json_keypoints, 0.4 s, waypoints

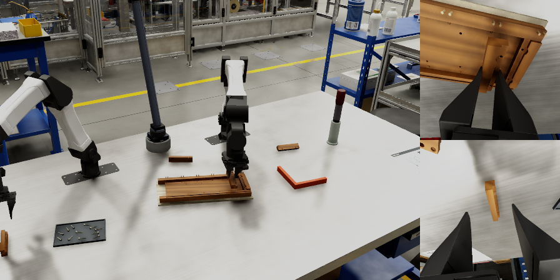R 267 -627 69, 32 -6 -94, 13 99 -2, 59. L 393 95 60, 14 -5 -99, 38 92 0, 21. Camera 1417 -640 873, -75 47 -48, 52 85 2
{"right": {"points": [227.9, -620.3, 182.5, 261.6, -666.5, 69.9, 272.0, -588.4, 68.5]}, "left": {"points": [375.6, 101.5, 178.2, 400.7, 113.6, 59.7, 385.2, 76.1, 59.5]}}

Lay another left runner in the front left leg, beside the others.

{"right": {"points": [214.8, -617.6, 162.1, 263.9, -656.2, 55.4, 273.2, -597.1, 55.0]}, "left": {"points": [374.0, 102.1, 171.5, 396.2, 110.1, 52.8, 384.6, 81.8, 52.7]}}
